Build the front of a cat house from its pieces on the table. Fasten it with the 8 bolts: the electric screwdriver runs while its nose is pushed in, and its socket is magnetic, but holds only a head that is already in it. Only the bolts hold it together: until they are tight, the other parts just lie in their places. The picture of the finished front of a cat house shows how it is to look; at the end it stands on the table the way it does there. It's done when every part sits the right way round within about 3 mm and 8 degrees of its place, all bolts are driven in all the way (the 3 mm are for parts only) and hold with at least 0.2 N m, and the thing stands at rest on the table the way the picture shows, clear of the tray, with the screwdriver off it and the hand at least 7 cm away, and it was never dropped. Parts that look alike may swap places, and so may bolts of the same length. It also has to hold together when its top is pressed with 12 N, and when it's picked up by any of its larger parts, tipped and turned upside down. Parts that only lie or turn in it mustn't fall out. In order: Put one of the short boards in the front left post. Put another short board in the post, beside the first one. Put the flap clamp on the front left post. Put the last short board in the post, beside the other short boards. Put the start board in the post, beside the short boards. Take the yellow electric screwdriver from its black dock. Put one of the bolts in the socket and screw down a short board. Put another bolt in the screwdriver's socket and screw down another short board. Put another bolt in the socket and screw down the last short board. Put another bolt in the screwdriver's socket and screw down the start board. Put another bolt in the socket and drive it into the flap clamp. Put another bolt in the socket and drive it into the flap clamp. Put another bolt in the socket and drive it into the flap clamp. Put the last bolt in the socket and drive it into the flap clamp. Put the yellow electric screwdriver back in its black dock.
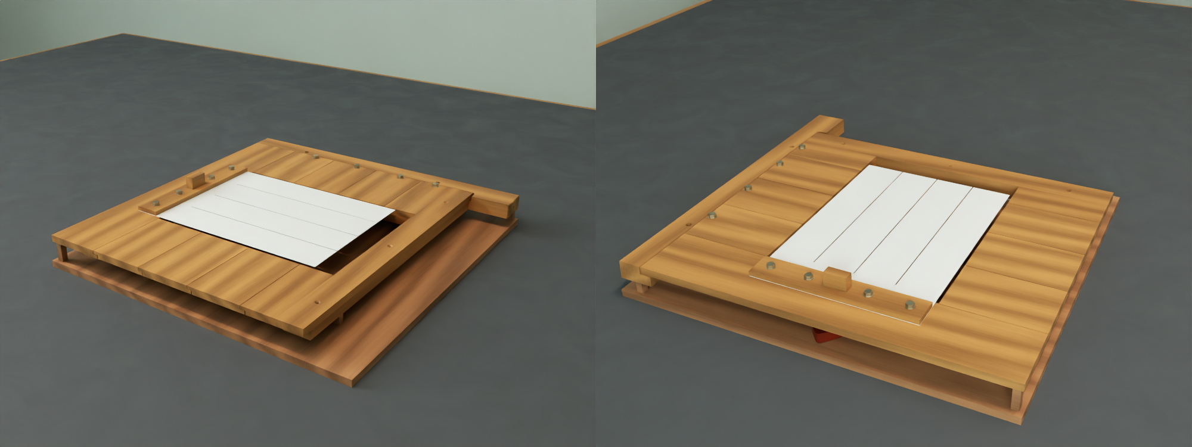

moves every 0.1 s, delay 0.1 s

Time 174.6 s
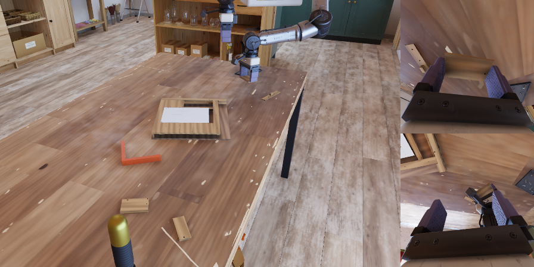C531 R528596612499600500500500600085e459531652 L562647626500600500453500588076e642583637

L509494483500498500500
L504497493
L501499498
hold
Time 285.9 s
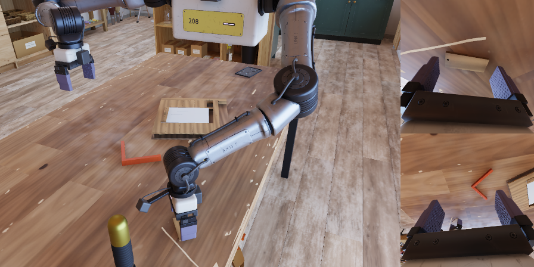C531 R408595479499600500537501593094e368554550 L489662400501600500470500595094e557581428

L499505499
hold
hold
L501500500500500500497
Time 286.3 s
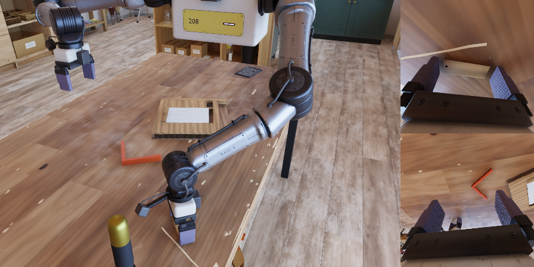C531 R408595479499600500537501593094e368554550 L489664400500600499470501595094e556581429

hold
hold
hold
L500500500500500500497
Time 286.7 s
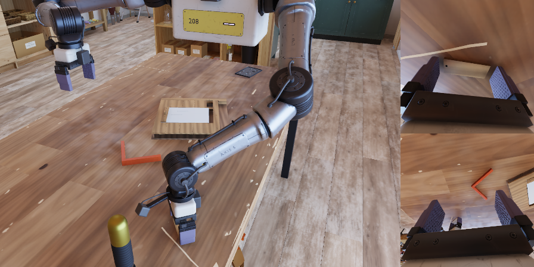C531 R408595479499600500537501593094e368554550 L489664400500600499470501595091e556581428

hold
L500500500500500500497
hold
L500500500500500500497
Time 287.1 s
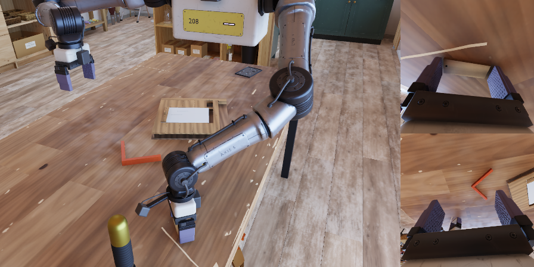C531 R408595479499600500537501593094e368554550 L489664400500600499470501595085e556581428

hold
L500500500500500500497
hold
L500500500500500500497
